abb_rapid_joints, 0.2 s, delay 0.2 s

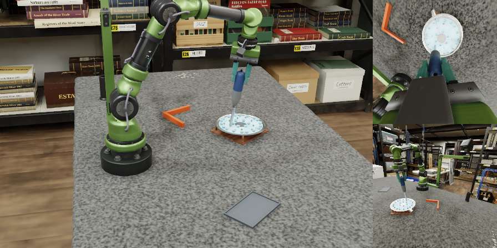R joints 0 21 14 83 -24 94 -86, 418 112 994, -8 14 -99, 93 -34 -12, 34. Camera -90 -1337 1534, 19 88 -43, 98 -21 1
MoveAbsJ [0.0,21.0,14.1,83.4,-24.2,94.2,-85.7], vmax, fine, tool0;
g_MoveTo 33.6;

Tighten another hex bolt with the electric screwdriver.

MoveAbsJ [-5.3,15.8,14.7,89.9,-27.3,87.3,-75.6], vmax, fine, tool0;
g_MoveTo 0.0;
